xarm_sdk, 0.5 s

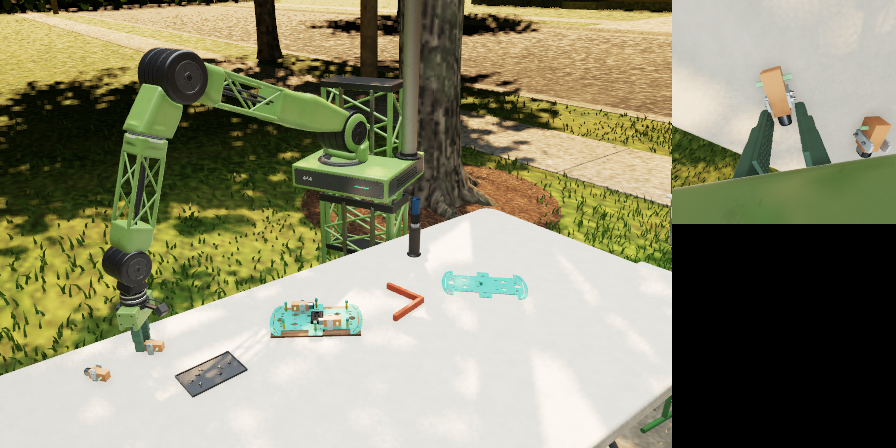R 888 -136 776, 0 0 -100, 91 41 0, 29. Base. Camera 1662 894 1641, -79 -46 -41, -49 87 -2
arm.set_servo_cartesian([888.5, -136.4, 776.4, 179.9, 0.0, 114.3])
arm.set_gripper_position(234)
base.move(0.0, 0.0, 0.0)

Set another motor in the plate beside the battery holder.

arm.set_servo_cartesian([888.5, -136.1, 776.7, 179.9, 0.0, 114.3])
arm.set_gripper_position(63)
base.move(0.0, 0.1, 0.0)
